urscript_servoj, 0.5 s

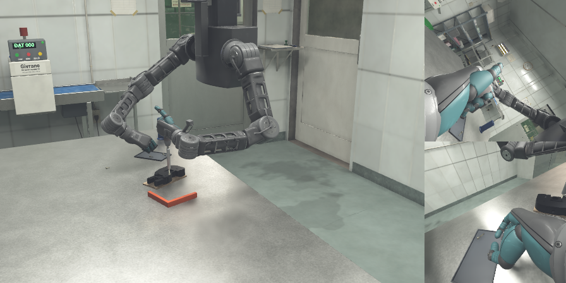R joints 56 5 -78 55 99 -103 -58, 383 -15 56, -50 -45 -74, -57 81 -11, 4, tips 18 34 106, 18 60 108, 7 44 74, -10 40 66. L joints -2 31 3 95 134 -89 8, 382 223 258, -59 -78 23, -80 59 -8, 0, tips 67 -94 79, 22 -35 72, 5 -31 63, -11 -30 59. Torso joints 361. Base. Camera 1125 1814 700, -48 -82 -30, -86 51 -1
servoj([0.9715, 0.0945, -1.3611, 0.9661, 1.7337, -1.7954, -1.0190]) # right
rq_move(246) # right
set_thumb([0.018, 0.034, 0.106]) # right
set_index([0.018, 0.060, 0.108]) # right
set_middle([0.007, 0.044, 0.074]) # right
set_ring([-0.010, 0.040, 0.066]) # right
servoj([-0.0423, 0.5331, 0.0596, 1.6620, 2.3372, -1.5461, 0.1393]) # left
rq_move(255) # left
set_thumb([0.067, -0.094, 0.079]) # left
set_index([0.022, -0.035, 0.072]) # left
set_middle([0.005, -0.031, 0.063]) # left
set_ring([-0.011, -0.030, 0.059]) # left
set_torso([0.361])
set_base([0.000, 0.000, 0.0000])

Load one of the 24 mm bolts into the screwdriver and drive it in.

servoj([0.9722, 0.0931, -1.3611, 0.9634, 1.7336, -1.7958, -1.0203]) # right
rq_move(247) # right
set_ring([-0.010, 0.040, 0.065]) # right
servoj([-0.0297, 0.5294, 0.0507, 1.6358, 2.3286, -1.5565, 0.1225]) # left
set_thumb([0.065, -0.095, 0.080]) # left
set_index([0.022, -0.036, 0.067]) # left
set_middle([0.005, -0.033, 0.059]) # left
set_ring([-0.012, -0.032, 0.056]) # left
